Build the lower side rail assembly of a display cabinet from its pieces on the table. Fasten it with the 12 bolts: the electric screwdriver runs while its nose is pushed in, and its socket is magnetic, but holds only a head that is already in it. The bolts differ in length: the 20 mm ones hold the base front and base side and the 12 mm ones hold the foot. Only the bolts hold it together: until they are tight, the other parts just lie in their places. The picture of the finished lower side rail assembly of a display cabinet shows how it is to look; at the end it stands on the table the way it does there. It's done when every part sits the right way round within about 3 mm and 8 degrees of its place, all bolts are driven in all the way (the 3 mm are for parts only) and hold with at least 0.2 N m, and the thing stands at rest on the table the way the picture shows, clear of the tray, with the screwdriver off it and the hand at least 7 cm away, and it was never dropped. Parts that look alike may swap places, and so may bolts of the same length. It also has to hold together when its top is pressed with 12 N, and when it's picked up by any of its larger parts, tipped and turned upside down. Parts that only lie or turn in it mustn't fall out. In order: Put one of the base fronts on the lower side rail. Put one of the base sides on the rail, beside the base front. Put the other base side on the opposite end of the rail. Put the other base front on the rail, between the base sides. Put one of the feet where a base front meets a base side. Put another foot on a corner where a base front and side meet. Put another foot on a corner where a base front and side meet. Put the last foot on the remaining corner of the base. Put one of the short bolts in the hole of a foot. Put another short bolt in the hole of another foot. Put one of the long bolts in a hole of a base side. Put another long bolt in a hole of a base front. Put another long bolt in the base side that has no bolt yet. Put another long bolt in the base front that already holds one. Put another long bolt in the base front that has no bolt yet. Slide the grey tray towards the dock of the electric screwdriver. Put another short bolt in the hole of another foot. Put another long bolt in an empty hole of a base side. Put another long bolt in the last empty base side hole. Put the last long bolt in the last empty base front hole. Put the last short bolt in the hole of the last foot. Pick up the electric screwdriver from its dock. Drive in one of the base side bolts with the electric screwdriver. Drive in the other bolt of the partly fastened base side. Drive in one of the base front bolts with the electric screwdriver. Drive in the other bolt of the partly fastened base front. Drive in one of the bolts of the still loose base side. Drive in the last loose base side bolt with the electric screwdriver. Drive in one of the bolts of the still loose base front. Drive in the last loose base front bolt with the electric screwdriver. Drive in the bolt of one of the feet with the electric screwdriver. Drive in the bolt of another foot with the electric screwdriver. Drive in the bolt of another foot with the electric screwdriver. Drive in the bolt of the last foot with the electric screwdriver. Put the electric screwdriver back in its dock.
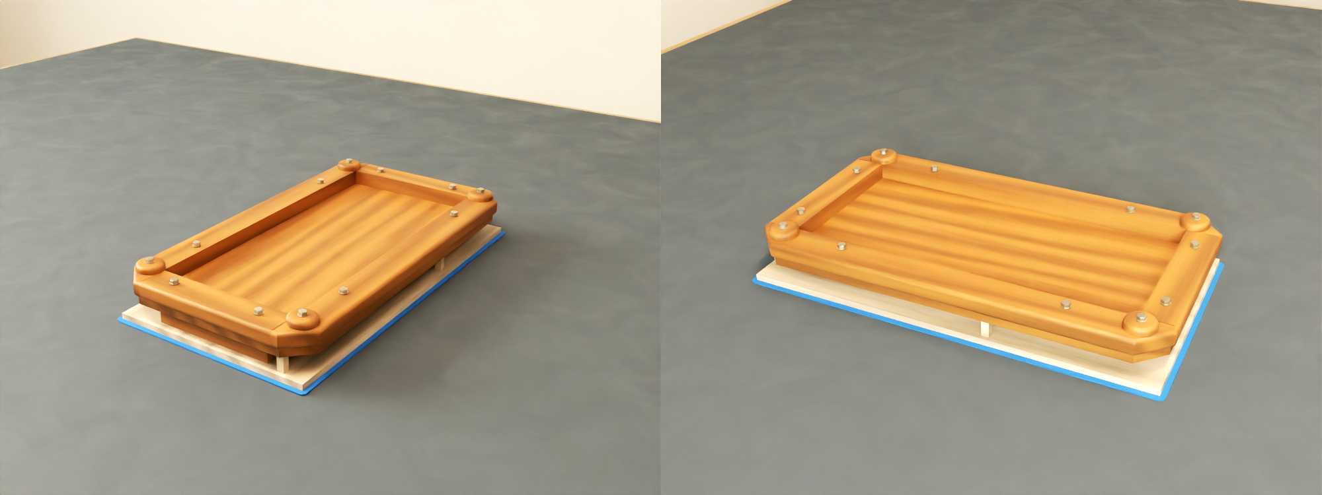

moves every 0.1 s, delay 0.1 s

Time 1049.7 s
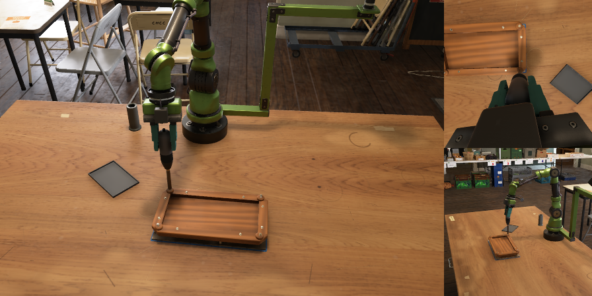C537 R464656454501597477400500496035e485575538

hold
hold
hold
R500504501
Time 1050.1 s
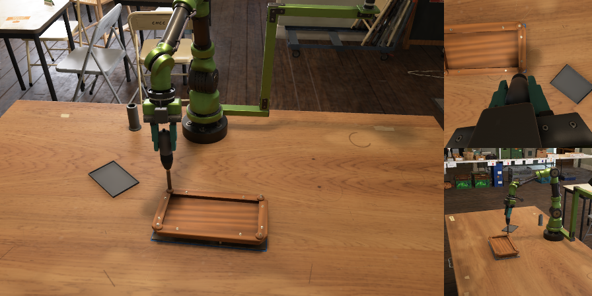C537 R464656454501597477400500496035e485575538

hold
hold
R500504501
hold
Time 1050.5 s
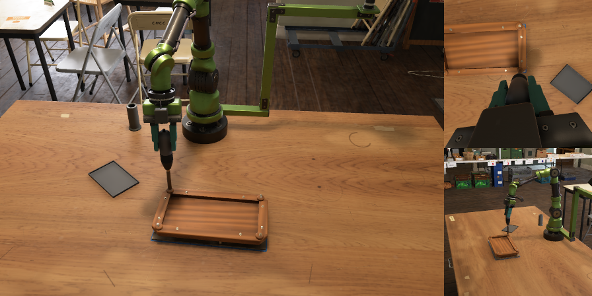C537 R464656454501597477400500496035e484575538

hold
R500504501
hold
R500504501
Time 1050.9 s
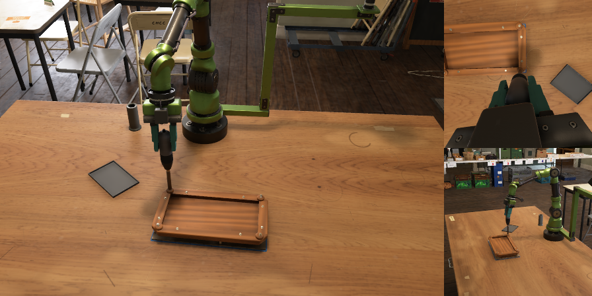C537 R464657454501597477400500496035e484575538

hold
R500504501
hold
hold
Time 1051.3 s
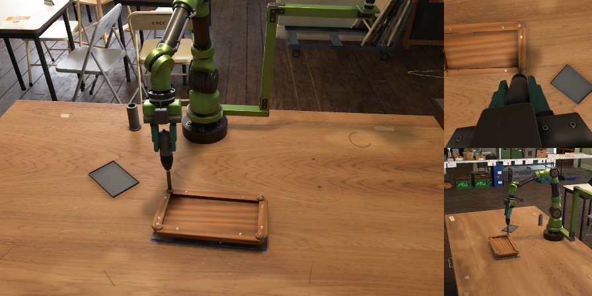C537 R464657454501597477400500496035e484575538

R500504501
hold
hold
R500504501
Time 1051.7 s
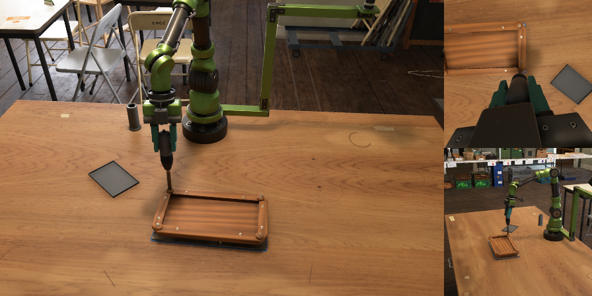C537 R464657454501597477400500496035e484575537

hold
hold
hold
R500504501
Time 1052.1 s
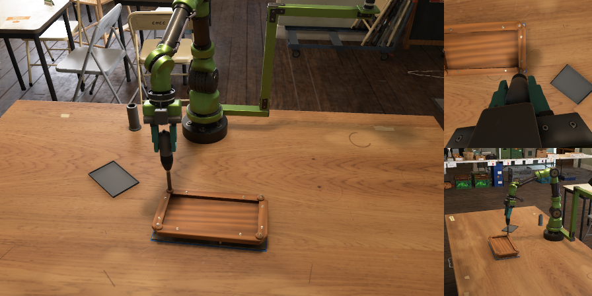C537 R464657454501597477400500496035e484575537

hold
hold
hold
R500504501
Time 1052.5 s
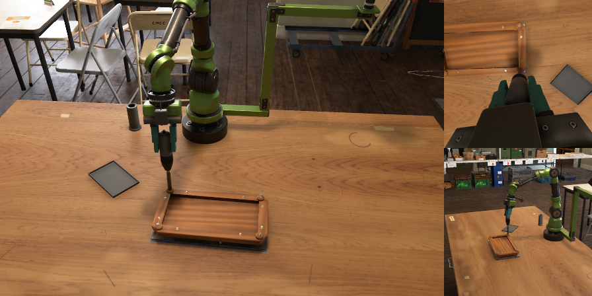C537 R464657454501597477400500496035e484575537

hold
hold
hold
hold
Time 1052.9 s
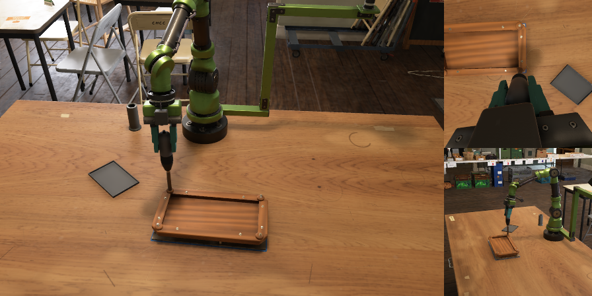C537 R464657454501597477400500496035e484575537

hold
hold
hold
hold
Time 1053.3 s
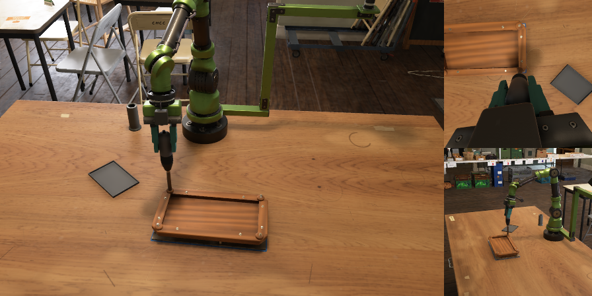C537 R464657454501597477400500496035e484575537

hold
hold
hold
hold
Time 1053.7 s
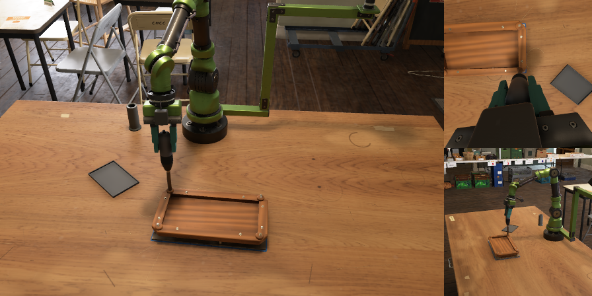C537 R464657454501597477400500496035e484575537

hold
hold
hold
hold
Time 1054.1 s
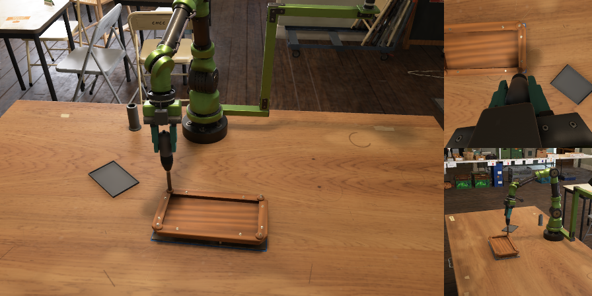C537 R464657454501597477400500496035e484575537

hold
hold
hold
hold
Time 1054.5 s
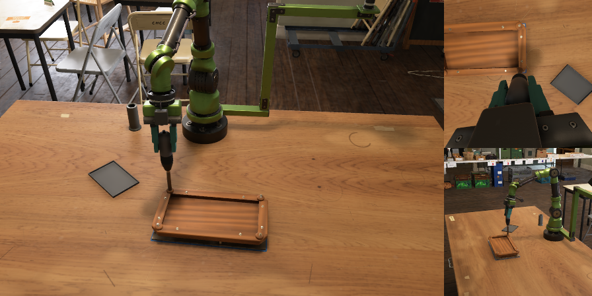C537 R464657454501597477400500496035e484575537

hold
hold
hold
hold
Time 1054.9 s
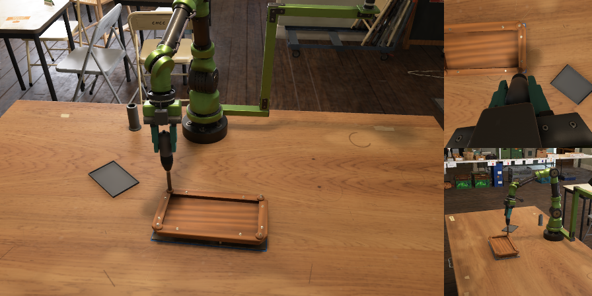C537 R464657454501597477400500496035e484575537

hold
hold
hold
hold
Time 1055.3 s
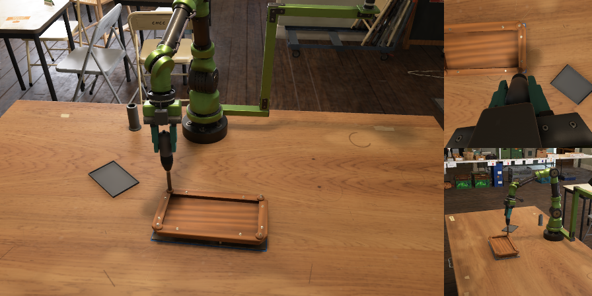C537 R464657454501597477400500496035e484575537

hold
hold
hold
hold
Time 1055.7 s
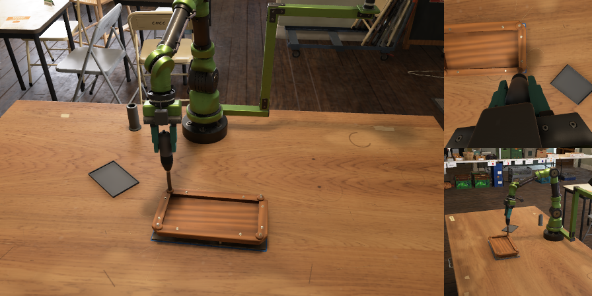C537 R464657454501597477400500496035e484575537

hold
hold
hold
hold
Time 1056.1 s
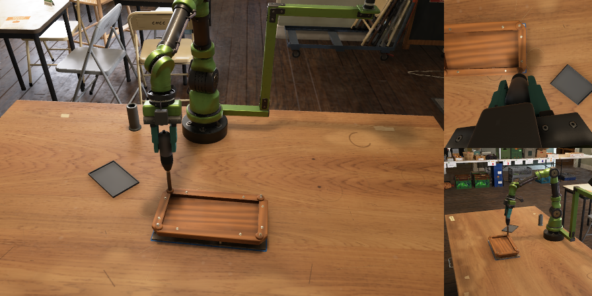C537 R464657454501597477400500496035e484575537

hold
hold
hold
hold
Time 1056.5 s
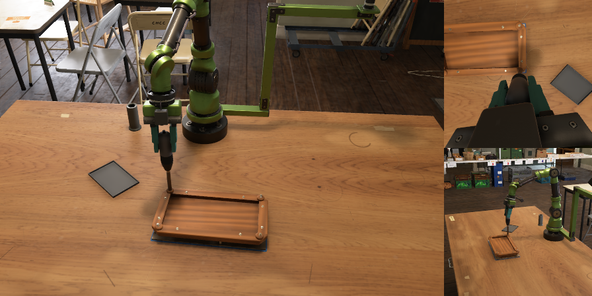C537 R464657454501597477400500496035e484575537

hold
hold
hold
hold
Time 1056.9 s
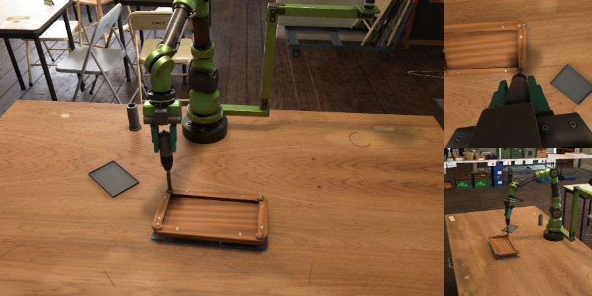C537 R464657454501597477400500496035e484575537

hold
hold
hold
hold
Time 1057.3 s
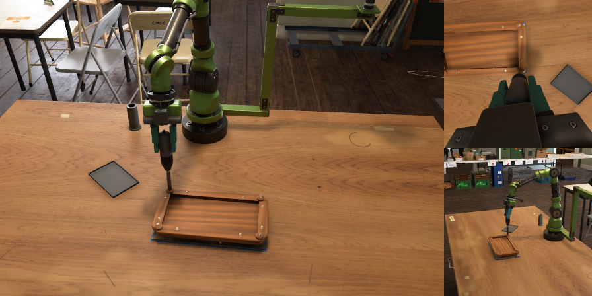C537 R464657454501597477400500496035e484575537

hold
hold
hold
hold
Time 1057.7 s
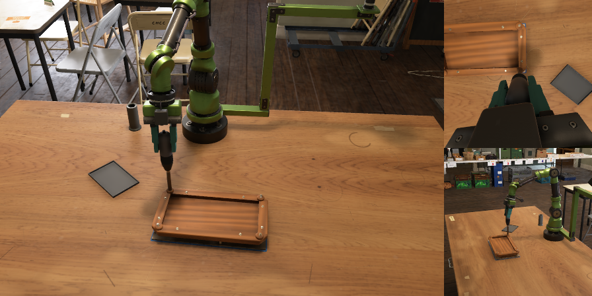C537 R464657454501597477400500496035e484575537

hold
hold
hold
hold
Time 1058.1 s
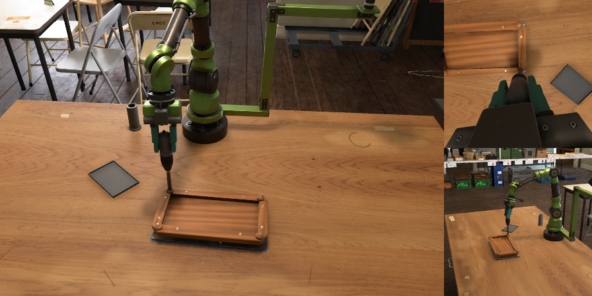C537 R464657454501597477400500496035e484575537

hold
hold
hold
hold
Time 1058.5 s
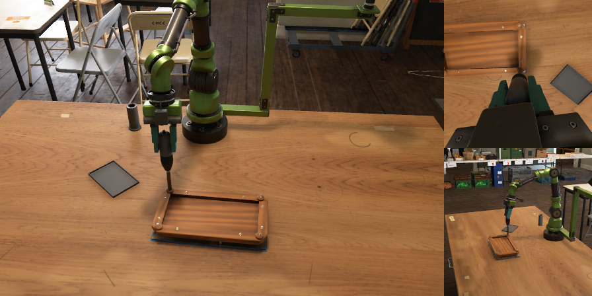C537 R464657454501597477400500496035e484575537

hold
hold
hold
hold
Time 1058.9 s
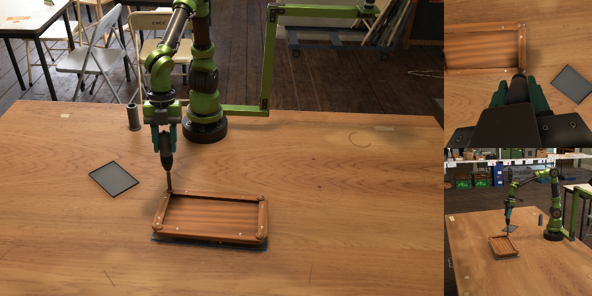C537 R464657454501597477400500496035e484575537

hold
hold
hold
hold
